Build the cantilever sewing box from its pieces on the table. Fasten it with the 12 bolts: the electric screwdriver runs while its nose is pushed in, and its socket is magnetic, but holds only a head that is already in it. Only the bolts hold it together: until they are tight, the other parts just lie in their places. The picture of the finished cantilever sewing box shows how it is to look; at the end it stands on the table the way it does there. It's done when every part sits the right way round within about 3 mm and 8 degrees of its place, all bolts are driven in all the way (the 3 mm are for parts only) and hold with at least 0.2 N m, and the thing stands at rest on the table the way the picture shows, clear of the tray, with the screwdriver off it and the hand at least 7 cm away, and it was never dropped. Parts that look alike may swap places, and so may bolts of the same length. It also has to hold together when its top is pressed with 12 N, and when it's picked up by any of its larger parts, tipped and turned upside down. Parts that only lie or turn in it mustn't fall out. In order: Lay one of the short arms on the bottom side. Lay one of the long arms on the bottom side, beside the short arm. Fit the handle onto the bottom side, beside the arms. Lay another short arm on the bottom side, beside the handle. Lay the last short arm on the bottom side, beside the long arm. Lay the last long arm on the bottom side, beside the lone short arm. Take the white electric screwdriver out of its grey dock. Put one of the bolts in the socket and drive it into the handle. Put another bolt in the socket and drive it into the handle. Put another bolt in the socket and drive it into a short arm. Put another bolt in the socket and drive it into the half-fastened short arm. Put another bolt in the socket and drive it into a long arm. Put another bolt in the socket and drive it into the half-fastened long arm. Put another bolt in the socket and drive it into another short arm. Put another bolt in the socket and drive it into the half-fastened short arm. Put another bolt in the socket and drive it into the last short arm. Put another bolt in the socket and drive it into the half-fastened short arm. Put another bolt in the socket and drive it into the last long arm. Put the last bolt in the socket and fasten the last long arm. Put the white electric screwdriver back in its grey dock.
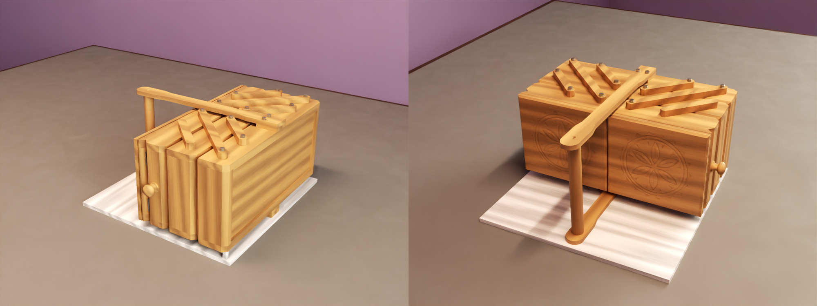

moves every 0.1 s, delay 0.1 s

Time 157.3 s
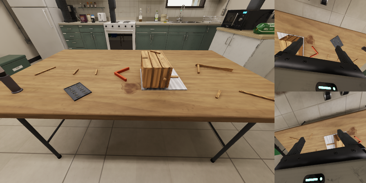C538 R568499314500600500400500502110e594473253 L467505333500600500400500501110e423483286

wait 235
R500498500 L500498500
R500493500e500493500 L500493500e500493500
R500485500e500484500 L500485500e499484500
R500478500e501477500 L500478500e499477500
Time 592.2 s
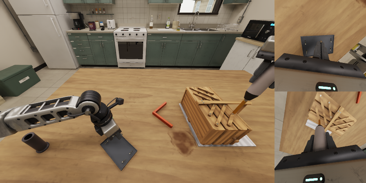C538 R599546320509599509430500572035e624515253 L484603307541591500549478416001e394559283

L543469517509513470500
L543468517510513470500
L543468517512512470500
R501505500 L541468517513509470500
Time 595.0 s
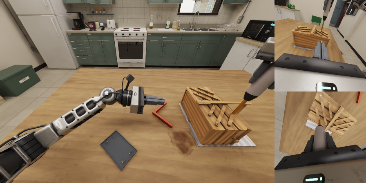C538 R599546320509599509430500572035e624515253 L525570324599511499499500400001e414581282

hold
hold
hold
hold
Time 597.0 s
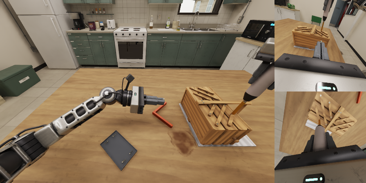C538 R599547320509599509430500572035e624515253 L525570324599511499499500400001e414581282

R501504500
hold
hold
hold
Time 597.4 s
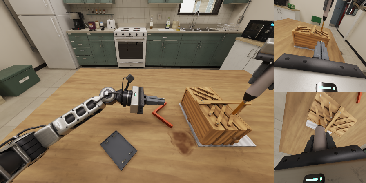C538 R599547320509599509430500572035e624515253 L525570324599511499499500400001e414581282

hold
hold
hold
hold
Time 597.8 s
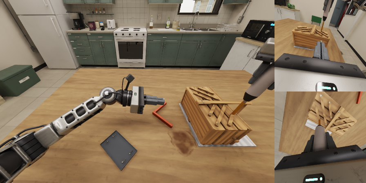C538 R599547320509599509430500572035e624516253 L525570324599511499499500400001e414581282

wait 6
R501502500
R501501500
R500498500
R500496500
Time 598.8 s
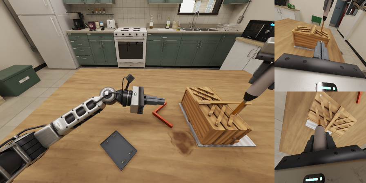C538 R599546320509599509430500572035e624515253 L525570324599511499499500400001e414581282

R498492500
R495486500
R487482501e495486506 L499500500
R480481503
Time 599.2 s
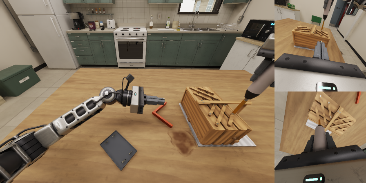C538 R598543320509599509430500572035e622512255 L525570324599511499499500400001e414581282

R471479503
R463479503
R457480504
R454483504e480477520
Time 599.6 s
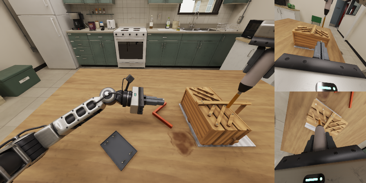C538 R585535321509599509430500572035e617505262 L525571324599511499499500400001e414582282

R452488504
R451491503
R450494504
R450495504e472482520
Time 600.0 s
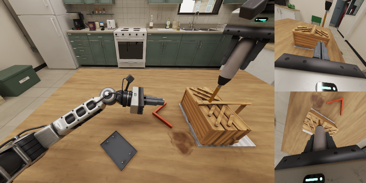C538 R564531323510599509430500572035e607497271 L525571324599511499499500400001e414581282

R450496504
R451496505
R453496505
R455497503e467487515
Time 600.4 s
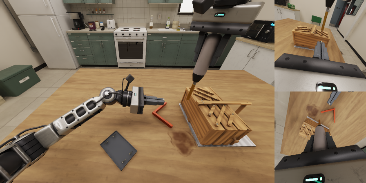C538 R543529325509599509430500572035e593490279 L525571324599511499499500400001e414581282

R461497502
R470497502
R481497502
R490498501
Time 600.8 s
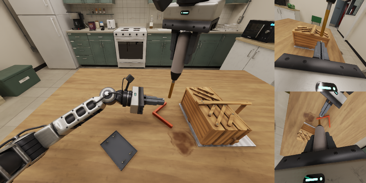C538 R528528326509599509430500572035e583487284 L525571324599511499499500400001e414581282

R496498500
R499499500
hold
hold
hold
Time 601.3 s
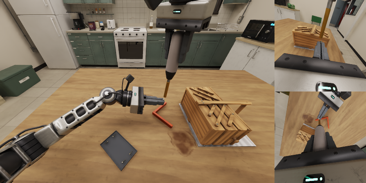C538 R526528326509599509430500572035e582487284 L525571324599511499499500400001e414581282

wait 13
L501499500
L501497501
L502496502
L502496503
L502495502
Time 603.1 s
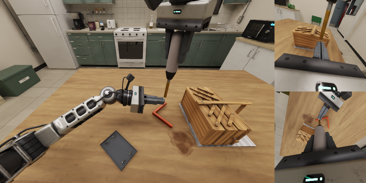C538 R526528326509599509430500572035e582487284 L525570325599511499499500400001e415581283

L501494501
L500494500
L500493499
L500492499
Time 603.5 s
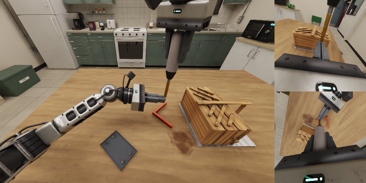C538 R526528326509599509430500572035e582487284 L526568325599512499499500400001e415580284

L500492500
hold
hold
L500497500
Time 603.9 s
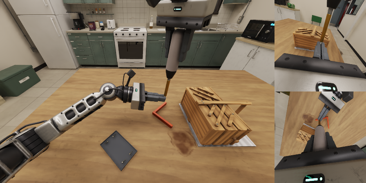C538 R526527326509599509430500572035e581487284 L526567325599513499499500400001e415579285

L500500500
L500501500
L500501500
hold
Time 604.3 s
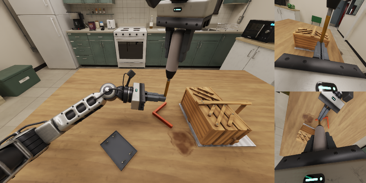C538 R526527326509599509430500572035e582487284 L526567325599512499499500400001e415579284

hold
hold
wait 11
L500499500500500499514
L500499500500500499507
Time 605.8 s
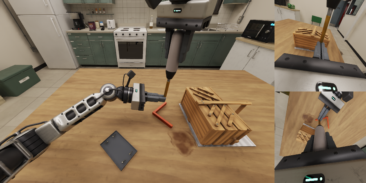C538 R526528326509599509430500572035e582487284 L526567325599512499499500400004e415579284

L500501499
hold
hold
hold
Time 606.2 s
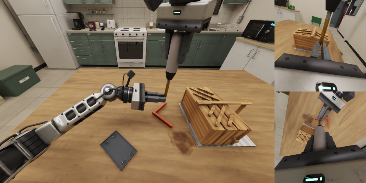C538 R526528326509599509430500572035e582487284 L526567325599511499499500400010e415580284

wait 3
L500502500
L499503500
L497504499
R501498499 L494505499500500501500
R504498499 L489506499502501502500
R511499497 L484507498505501504500
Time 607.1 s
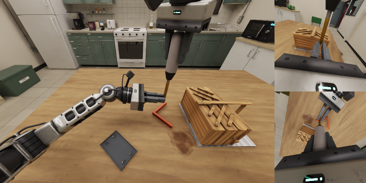C538 R526528326508599509430499572035e583487284 L524568325599511499499500400009e414580283

R519499494 L482508496510502507500
R530500490 L484511493516504510500
R540501488e534507481 L486515490522506514500
R546502487 L488519488526508517500
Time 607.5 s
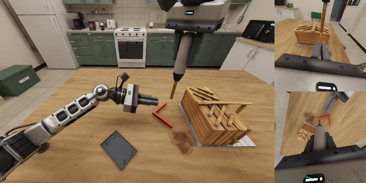C538 R536529323509599509430500572035e593489279 L517572323597523498493518402007e407576282

R548503485 L489521487528510518500
R549503484e536516473 L489523486528513519500
R550502485 L488523486528515520500
R550502485 L487522486527517520500
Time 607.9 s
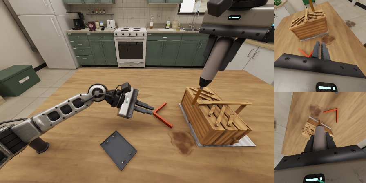C538 R557530317509599509430500572035e609496268 L512581317587550498469550419007e403570284

R549502485 L488522486525519520500
R547503486e524521472 L488522486523521520500
R543505487 L487521486522523520500
R535508490 L487521486520525520500
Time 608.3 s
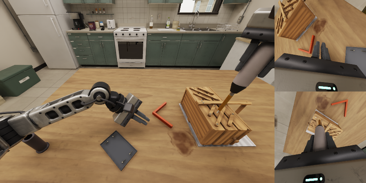C538 R578532311509599509430500572035e620506256 L507591311567574498434559455007e404564288

R525511493 L487521486518526520500
R515511495 L486520486516527520500
R507510497 L486519486514528520500
R502508499 L486519486512529520500
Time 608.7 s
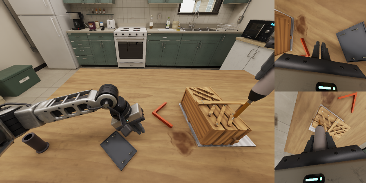C538 R587537308509599509430500572035e623512251 L501600305542591498409542500007e409560294

R500505500 L487519487510529520500
L487519487507528519500
L488519488505526517500
L489519491503522514500
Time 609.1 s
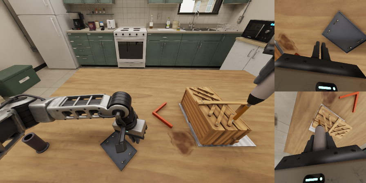C538 R588539308509599509430500572035e624513251 L495609299511599499412510547007e417557299

L492518493502516510500
L495516495501509506500
L498514497500504503500
L499510499
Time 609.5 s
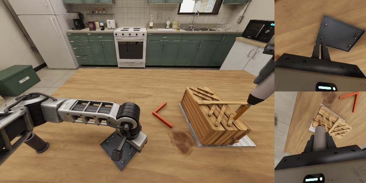C538 R588539308509599509430500572035e624513251 L493615297500600500421500561007e421558300

L500505500
L500502500500500500500
hold
hold
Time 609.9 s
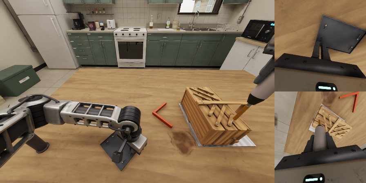C538 R588539308509599509430500572035e624513251 L493617297500600500421500561007e421558300

hold
hold
hold
hold
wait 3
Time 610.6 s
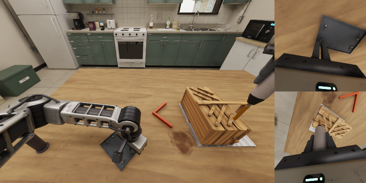C538 R587539308509599509430500572035e624513251 L493617297500600500421500561007e421558300

hold
hold
hold
hold
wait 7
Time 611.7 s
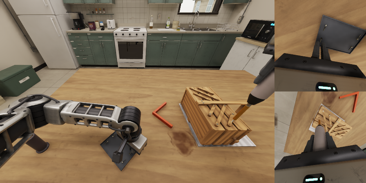C538 R588539308509599509430500572035e624513251 L493617297500600500421500561007e421558300

R500500499 L499501500500501500500
R500502499 L498502499500502500500
R500503500 L498503498500503500500
R500503500 L498503498500503500500
